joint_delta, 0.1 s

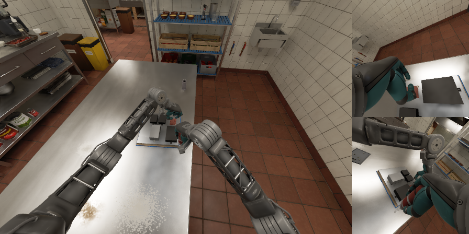R joints 46 9 -50 105 36 -88 18, 486 83 970, -2 1 -100, 70 71 -1, 27, tips 15 24 124, 24 64 125, 6 66 126, -10 43 55. L joints 46 20 -27 73 49 -83 -31, 648 182 886, -8 10 -99, -63 77 13, 6, tips 17 -32 106, 18 -63 108, 6 -43 74, -10 -40 66. Torso joints 329. Base. Head 19 52. Camera 231 24 1486, 58 20 -79, 32 -95 0

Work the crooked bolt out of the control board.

R501500501500501499500485t503531489i497484494m500485494r500499500 L502494497473498517486501t500500500i500500500m500500500r500500500 B500500500
